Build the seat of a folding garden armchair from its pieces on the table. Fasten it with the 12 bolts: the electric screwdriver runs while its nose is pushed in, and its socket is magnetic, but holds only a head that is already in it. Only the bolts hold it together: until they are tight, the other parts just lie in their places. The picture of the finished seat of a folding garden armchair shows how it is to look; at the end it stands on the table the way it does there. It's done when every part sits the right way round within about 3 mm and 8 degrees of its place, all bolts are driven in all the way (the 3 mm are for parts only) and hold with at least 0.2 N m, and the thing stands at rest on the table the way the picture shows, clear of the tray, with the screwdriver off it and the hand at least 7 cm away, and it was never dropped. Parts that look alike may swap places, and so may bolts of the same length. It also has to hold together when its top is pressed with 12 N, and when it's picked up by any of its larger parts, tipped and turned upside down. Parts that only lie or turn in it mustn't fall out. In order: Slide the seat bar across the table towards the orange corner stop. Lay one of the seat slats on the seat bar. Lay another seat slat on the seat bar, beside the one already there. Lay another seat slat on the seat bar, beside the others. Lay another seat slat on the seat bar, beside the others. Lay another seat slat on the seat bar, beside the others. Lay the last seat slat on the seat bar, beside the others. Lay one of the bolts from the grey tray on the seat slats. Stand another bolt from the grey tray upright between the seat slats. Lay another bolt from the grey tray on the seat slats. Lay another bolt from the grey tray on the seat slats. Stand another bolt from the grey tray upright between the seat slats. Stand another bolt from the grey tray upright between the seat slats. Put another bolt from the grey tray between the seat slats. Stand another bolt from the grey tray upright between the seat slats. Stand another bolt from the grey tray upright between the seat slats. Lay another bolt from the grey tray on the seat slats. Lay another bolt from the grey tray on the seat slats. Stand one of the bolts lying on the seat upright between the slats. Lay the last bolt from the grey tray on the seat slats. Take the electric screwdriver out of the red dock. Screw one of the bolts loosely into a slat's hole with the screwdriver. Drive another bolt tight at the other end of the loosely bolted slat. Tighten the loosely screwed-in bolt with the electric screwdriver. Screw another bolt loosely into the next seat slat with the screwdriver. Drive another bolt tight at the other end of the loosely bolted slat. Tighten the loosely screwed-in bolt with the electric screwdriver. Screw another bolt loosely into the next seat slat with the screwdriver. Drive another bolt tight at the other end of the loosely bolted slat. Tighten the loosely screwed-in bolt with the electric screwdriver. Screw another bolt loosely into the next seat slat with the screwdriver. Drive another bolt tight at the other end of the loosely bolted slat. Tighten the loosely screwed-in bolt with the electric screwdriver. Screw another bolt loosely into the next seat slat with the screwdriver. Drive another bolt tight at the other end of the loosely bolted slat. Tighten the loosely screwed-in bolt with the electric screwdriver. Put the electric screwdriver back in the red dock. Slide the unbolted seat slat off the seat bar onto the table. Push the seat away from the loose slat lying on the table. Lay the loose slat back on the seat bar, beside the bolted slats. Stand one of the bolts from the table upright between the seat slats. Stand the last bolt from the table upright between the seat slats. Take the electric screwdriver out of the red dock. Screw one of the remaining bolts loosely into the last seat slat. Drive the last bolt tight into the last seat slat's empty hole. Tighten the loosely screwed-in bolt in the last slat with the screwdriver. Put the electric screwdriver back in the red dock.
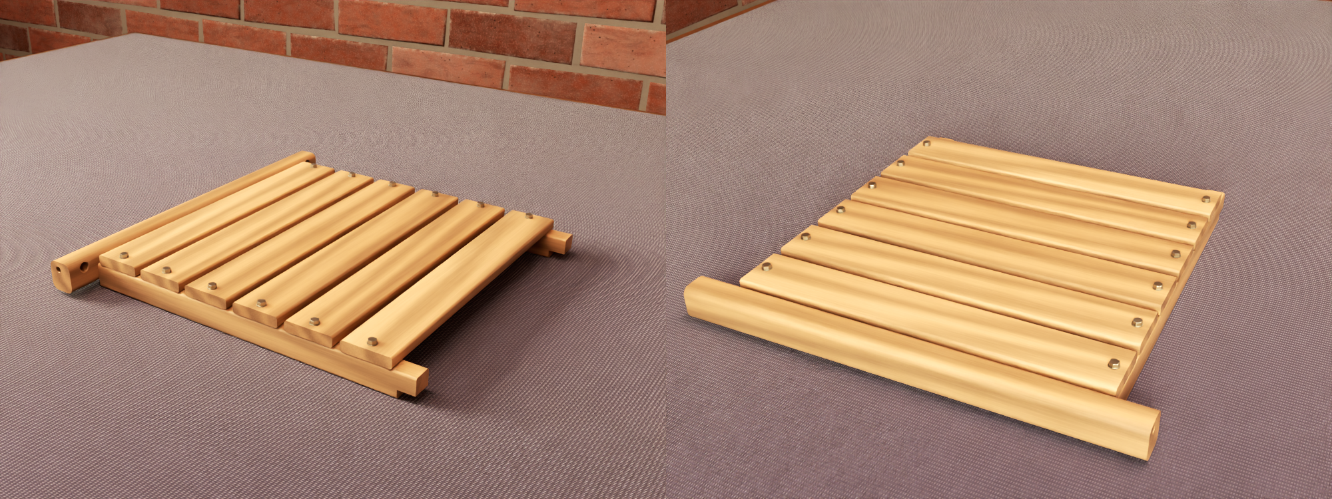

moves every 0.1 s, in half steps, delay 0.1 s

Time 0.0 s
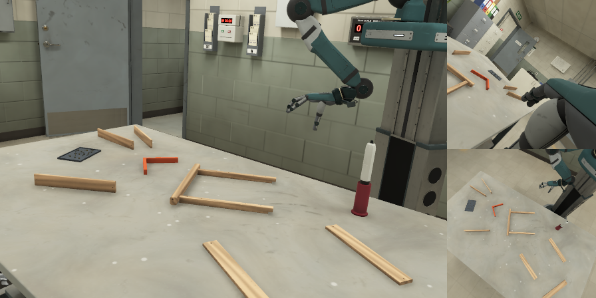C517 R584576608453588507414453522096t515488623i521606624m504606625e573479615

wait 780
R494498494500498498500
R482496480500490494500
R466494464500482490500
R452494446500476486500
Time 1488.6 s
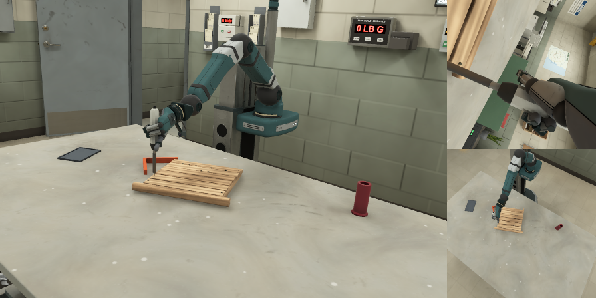C517 R443584547410535473524489404000t565596579i521532568m504534561e524515648

hold
hold
hold
hold
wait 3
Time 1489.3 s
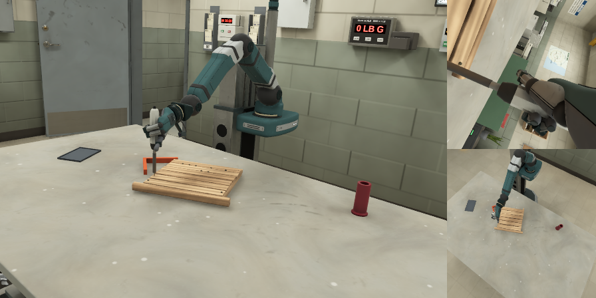C517 R443584547410535473524489404000t565596579i521532568m504534561e524515648

hold
hold
hold
hold
hold
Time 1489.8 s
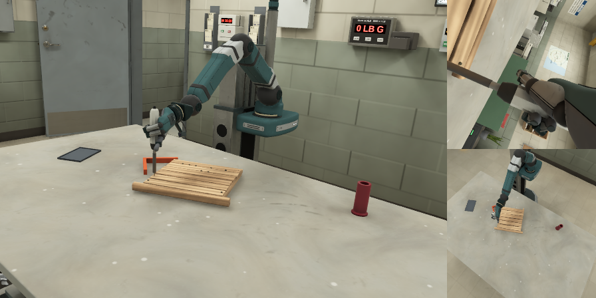C517 R443584547410535473524489404000t565596579i521532568m504534561e524515648

hold
hold
hold
hold
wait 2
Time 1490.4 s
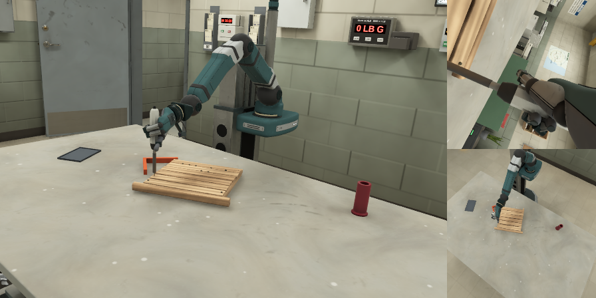C517 R443584547410535473524489404000t565596579i521532568m504534561e524515648

hold
hold
hold
hold
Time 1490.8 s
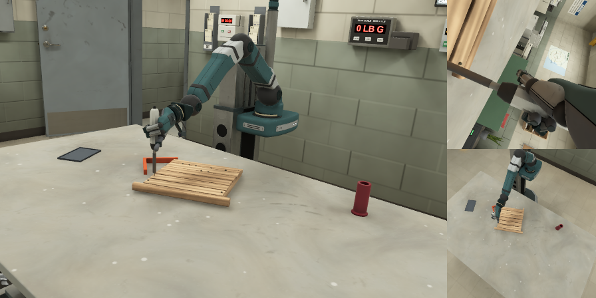C517 R443584547410535473524489404000t565596579i521532568m504534561e524515648

hold
hold
hold
hold
hold
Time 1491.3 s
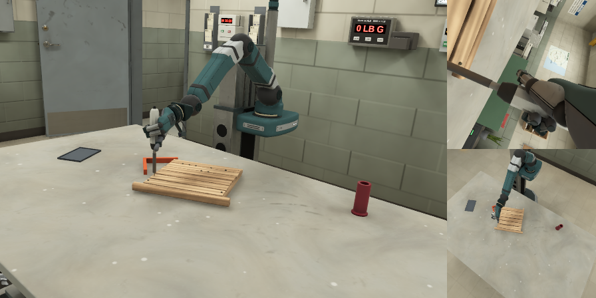C517 R443584547410535473524489404000t565596579i521532568m504534561e524515648

hold
hold
hold
hold
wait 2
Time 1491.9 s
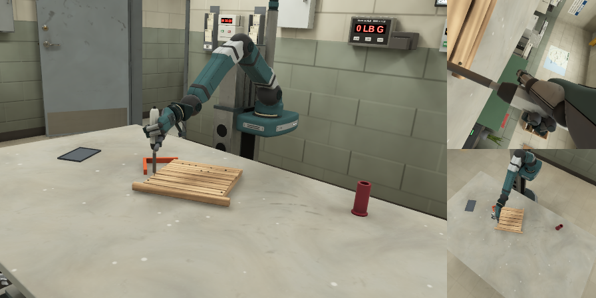C517 R443584547410535473524489404000t565596579i521532568m504534561e524515648

hold
hold
hold
hold
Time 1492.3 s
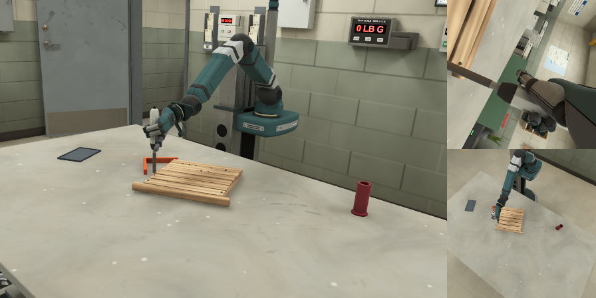C517 R443584547410535473524489404000t565596579i521532568m504534561e524515648

hold
hold
hold
hold
hold
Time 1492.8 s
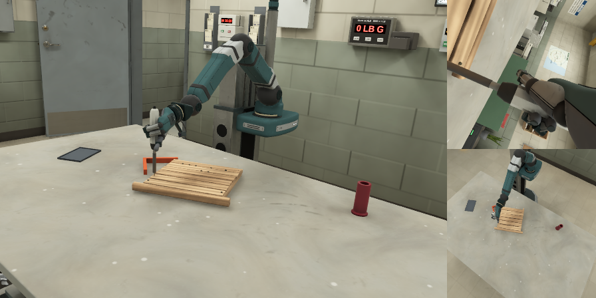C517 R443584547410535473524489404000t565596579i521532568m504534561e524515648

hold
hold
hold
R500500500
R500500498
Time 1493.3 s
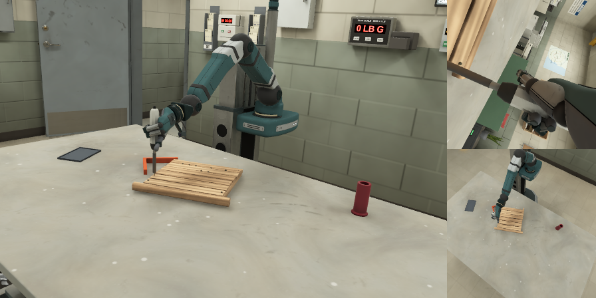C517 R443584547410535473524489404000t565596579i521532568m504534561e524515648

R500502498
hold
hold
R500500502
R500502502
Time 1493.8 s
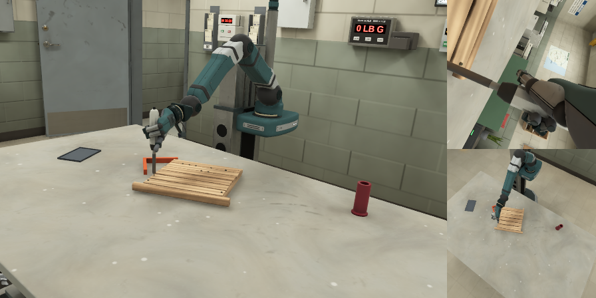C517 R443584547410535473524489404000t565596579i521532568m504534561e524515648

hold
R502502500
hold
R502500498
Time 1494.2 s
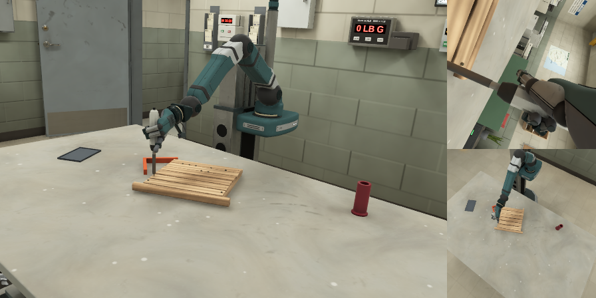C517 R443585547410535473524489404000t565596579i521532568m504534561e524516648

hold
hold
hold
hold
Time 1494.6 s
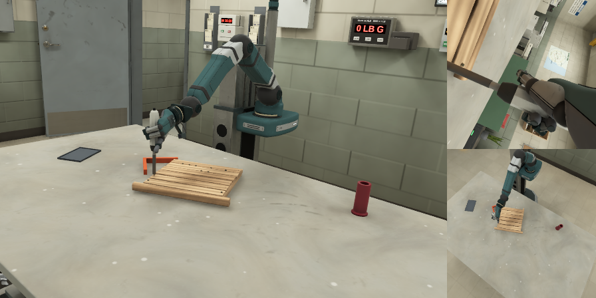C517 R443585547410535473524489404000t565596579i521532568m504534561e524516648

hold
hold
hold
hold
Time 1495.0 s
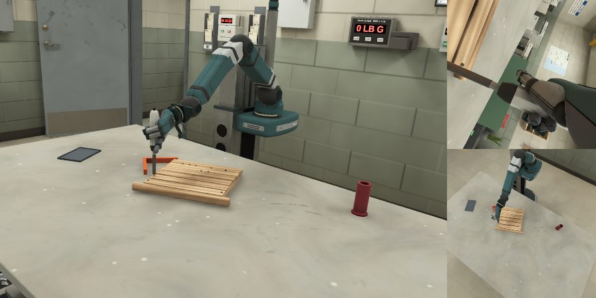C517 R443585547410535473524489404000t565596579i521532568m504534561e524516648

hold
hold
hold
hold
hold
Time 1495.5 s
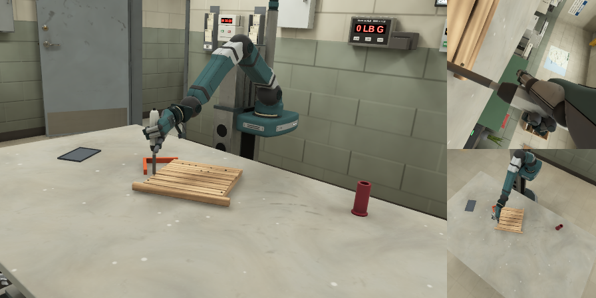C517 R443585547410535473524489404000t565596579i521532568m504534561e524516648

hold
hold
hold
hold
hold
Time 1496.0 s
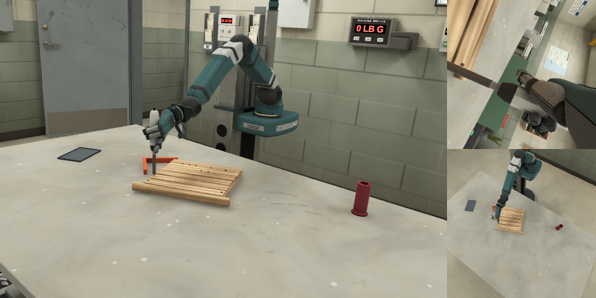C517 R443585547410535473524489404000t565596579i521532568m504534561e524516648

hold
hold
hold
hold
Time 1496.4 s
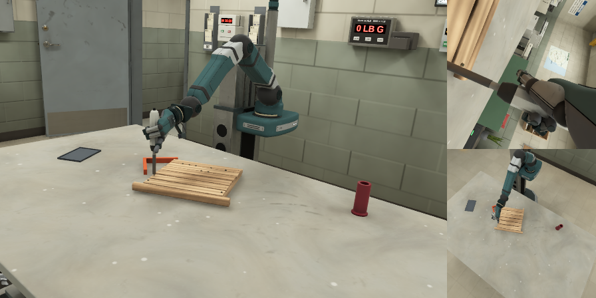C517 R443585547410535473524489404000t565596579i521532568m504534561e524516648

hold
hold
hold
hold
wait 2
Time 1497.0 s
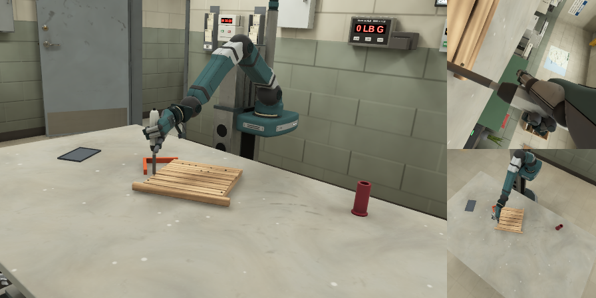C517 R443585547410535473524489404000t565596579i521532568m504534561e524516648

hold
hold
hold
hold
hold
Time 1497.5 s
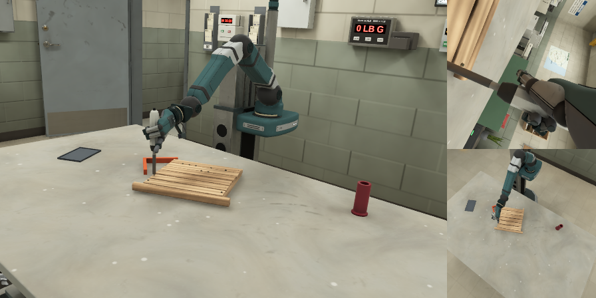C517 R443585547410535473524489404000t565596579i521532568m504534561e524516648

hold
hold
hold
hold
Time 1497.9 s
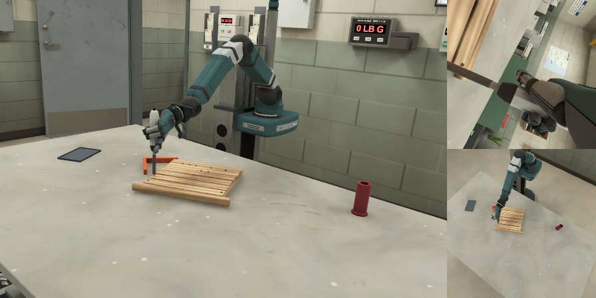C517 R443585547410535473524489404000t565596579i521532568m504534561e524516648

hold
hold
hold
hold
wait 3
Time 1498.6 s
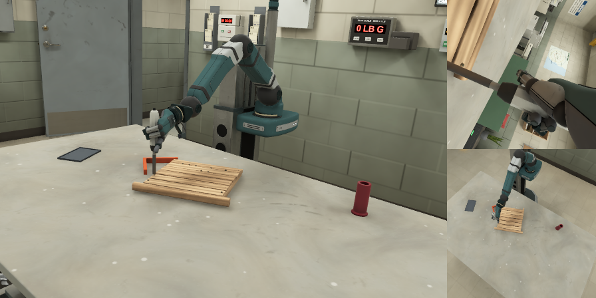C517 R443585547410535473524489404000t565596579i521532568m504534561e524516648

hold
hold
hold
hold
hold
